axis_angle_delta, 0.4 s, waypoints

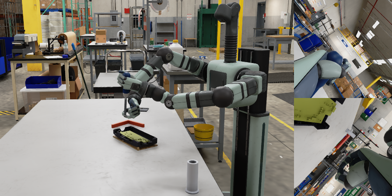R 667 13 152, 92 30 -27, -34 94 -11, 0, tips 15 33 91, 16 43 91, 5 38 52, -8 37 47. L 691 10 354, 39 -83 40, -89 -45 -8, 0, tips 30 -52 87, 16 -30 66, 5 -28 63, -8 -23 60. Base. Camera 1260 1479 589, -43 -88 -22, -90 44 -1

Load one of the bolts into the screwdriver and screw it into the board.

right position: -0.1 -0.2 0.1; rotation: -0.99 0.10 0.01 13.7; gripper: 0.1; thumb: 0.1 1.0 -0.6; index: 0.2 -0.9 -0.6; middle: 0.0 -0.1 0.0; ring: 0.0 0.0 0.0
left position: 0.0 0.0 0.1; rotation: -0.92 0.19 0.36 0.2; thumb: -0.2 -1.1 -0.7; index: 0.0 -0.7 -2.3; middle: 0.1 -0.8 -2.2; ring: 0.0 -1.2 -2.2
base: 0.0 0.0 0.0
